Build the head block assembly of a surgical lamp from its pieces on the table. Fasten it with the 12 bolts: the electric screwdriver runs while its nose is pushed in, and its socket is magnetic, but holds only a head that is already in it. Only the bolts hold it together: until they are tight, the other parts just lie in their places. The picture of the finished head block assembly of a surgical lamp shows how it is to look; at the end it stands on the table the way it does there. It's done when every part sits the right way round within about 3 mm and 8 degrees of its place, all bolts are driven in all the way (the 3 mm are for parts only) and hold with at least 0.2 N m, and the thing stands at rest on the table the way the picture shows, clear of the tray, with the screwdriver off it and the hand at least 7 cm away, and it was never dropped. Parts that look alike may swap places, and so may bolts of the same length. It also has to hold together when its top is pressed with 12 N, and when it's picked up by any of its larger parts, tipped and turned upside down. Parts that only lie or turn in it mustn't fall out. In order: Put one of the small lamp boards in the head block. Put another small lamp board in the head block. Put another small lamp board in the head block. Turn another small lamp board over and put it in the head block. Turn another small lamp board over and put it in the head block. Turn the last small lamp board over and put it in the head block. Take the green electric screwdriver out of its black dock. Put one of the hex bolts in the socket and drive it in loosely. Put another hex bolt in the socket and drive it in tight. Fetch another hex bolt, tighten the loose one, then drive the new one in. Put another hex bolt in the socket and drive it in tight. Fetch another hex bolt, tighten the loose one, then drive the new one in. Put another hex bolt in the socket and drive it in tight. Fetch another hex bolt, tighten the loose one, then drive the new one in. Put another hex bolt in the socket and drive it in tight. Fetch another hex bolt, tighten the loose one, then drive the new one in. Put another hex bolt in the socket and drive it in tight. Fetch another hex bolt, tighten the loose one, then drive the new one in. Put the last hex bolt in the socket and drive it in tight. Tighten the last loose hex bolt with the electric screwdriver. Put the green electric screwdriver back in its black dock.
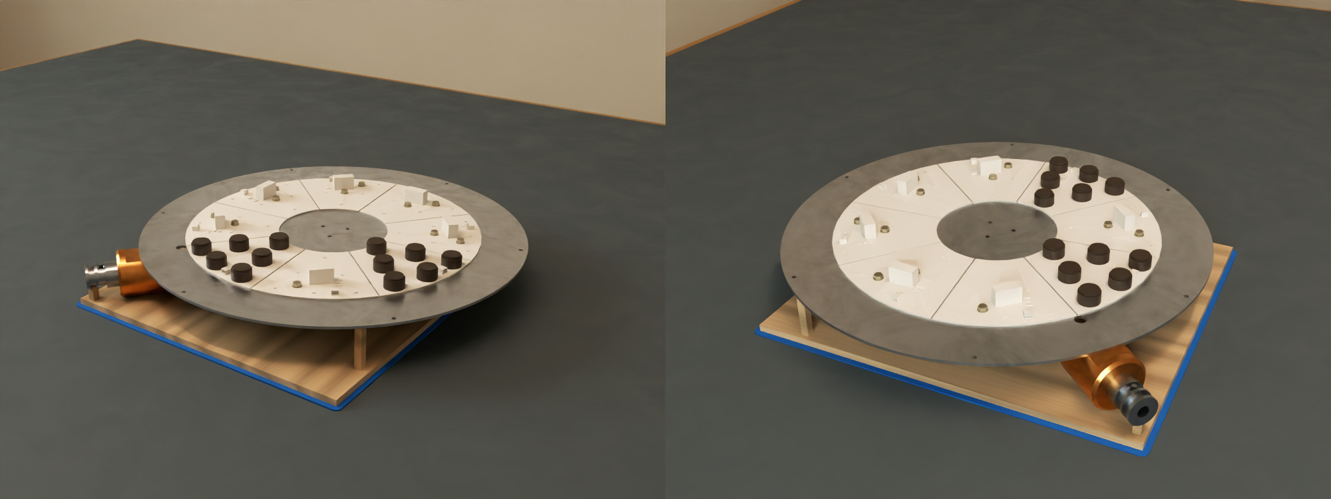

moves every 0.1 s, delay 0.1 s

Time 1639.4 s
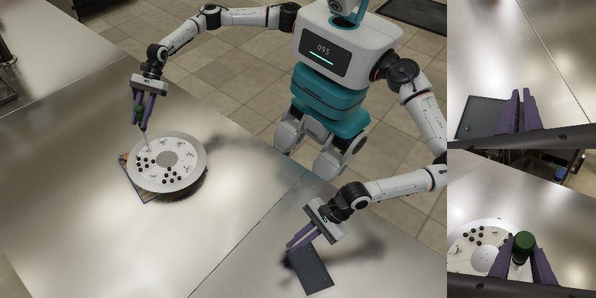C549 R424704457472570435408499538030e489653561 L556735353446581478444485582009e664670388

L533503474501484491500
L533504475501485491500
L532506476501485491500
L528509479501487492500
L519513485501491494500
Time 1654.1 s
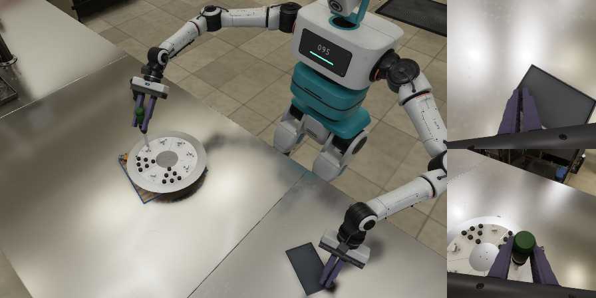C549 R424707457472570435408499538030e489654561 L581749333478591465414499552006e662673388

R500506500
hold
hold
hold
hold
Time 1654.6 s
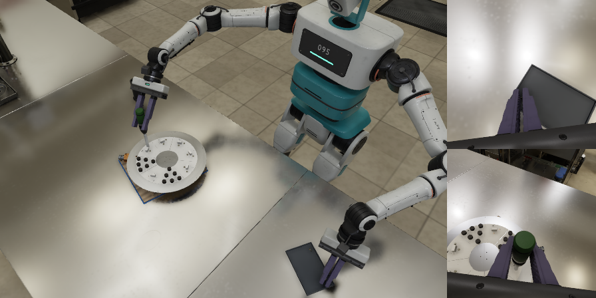C549 R424707457472570435408499538030e489654561 L581749333478591465414499552006e662673388

R500506500
hold
hold
R500506500
hold
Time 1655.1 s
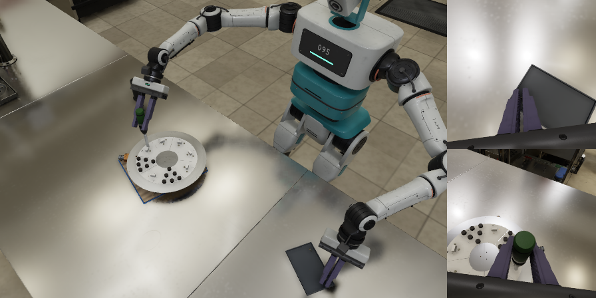C549 R424707457472570435408499538030e489654561 L581749333478591465414499552006e662673388

hold
hold
hold
hold
hold
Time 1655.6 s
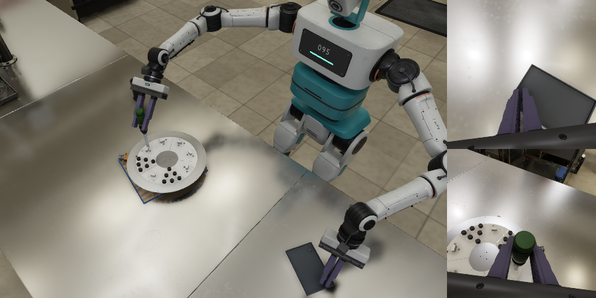C549 R424708457472570435408499538030e489654561 L581749333478591465414499552006e662673388

R500506500
hold
hold
hold
hold
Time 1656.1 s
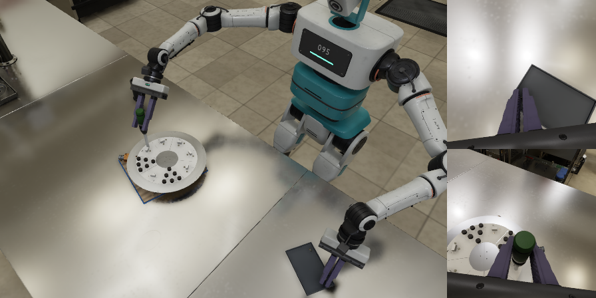C549 R424708457472570434407499538030e489655561 L581749333478591465414499552006e662673388

hold
R500506500
hold
hold
hold
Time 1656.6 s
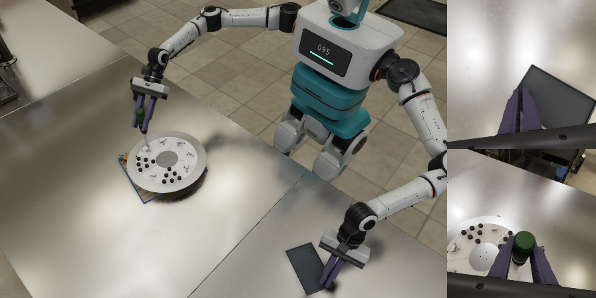C549 R424708457472570435408499538030e489655561 L581749333478591465414499552006e662673388

hold
hold
hold
hold
hold
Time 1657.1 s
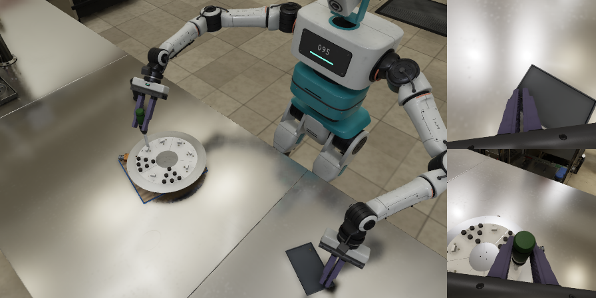C549 R424708457472570435408499538030e489655561 L581749333478591465414499552006e662673388

hold
hold
hold
hold
hold
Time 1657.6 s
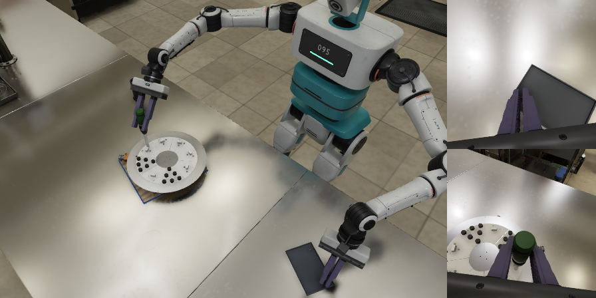C549 R424708457472570435408499538030e489655561 L581749333478591465414499552006e662673388

hold
hold
hold
hold
hold
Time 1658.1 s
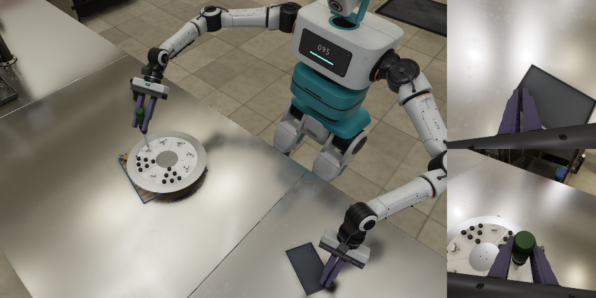C549 R424708457472570435408499538030e489655561 L581749333478591465414499552006e662673388

R500505500 L499500500
R500501500 L499496500
R500495500 L498491500500502500500
R502488497 L495491499500507500500
R504481493 L492495500500511500500
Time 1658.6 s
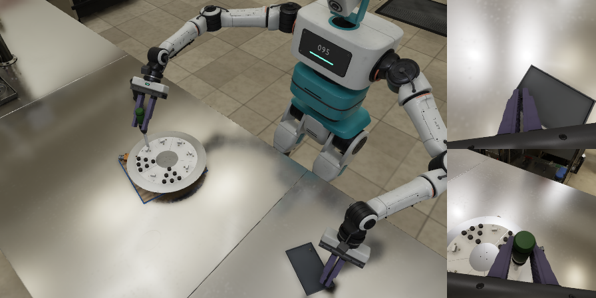C549 R424707457472570435408499538030e489654561 L580747334478591466415499553006e662672388

R507484488 L491498500500513501500
R508498486 L492500499500514501500
R505507490 L494502499500510500500
R502508496 L496504500500506500500
R500504500 L498507501
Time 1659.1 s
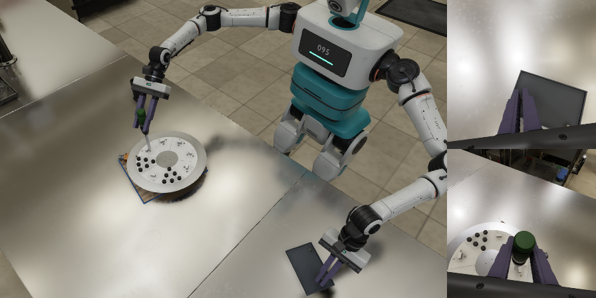C549 R427704452472571435408499538030e488653558 L576746333471591471429499570006e661672388

L500509500500501500514
L500506500499500500504
hold
L500501500500500500500
R500500500
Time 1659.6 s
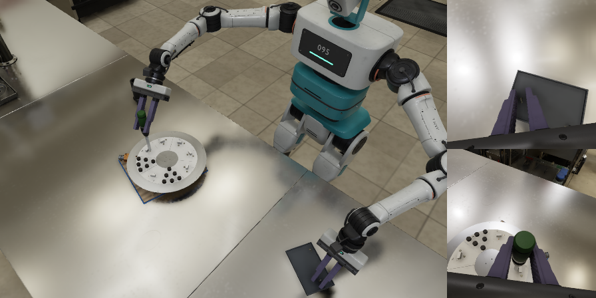C549 R427705452472570435408499538030e488653558 L576749334470591472431500572011e660673388

hold
hold
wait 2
L501496500
L501491500501500498500
L501492501505500495500
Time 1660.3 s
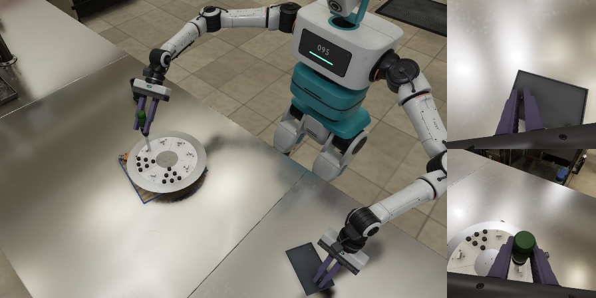C549 R427705452472571435408499538030e488653558 L576748334471591472431500572010e661673388

L503498503508500492500
L504501504510500490500
L505502504511500488500
L504501504512500488500
R500499500500500499500 L504501505512500488500
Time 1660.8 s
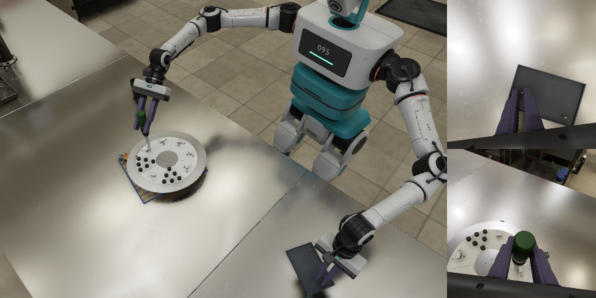C549 R427705452472571435408499539030e488653558 L578747335488599489431500572010e649672386

L504501505511500489500
L504500504509500490500
L503500503507500492500
L502499502504500495500
L502499501502500497500
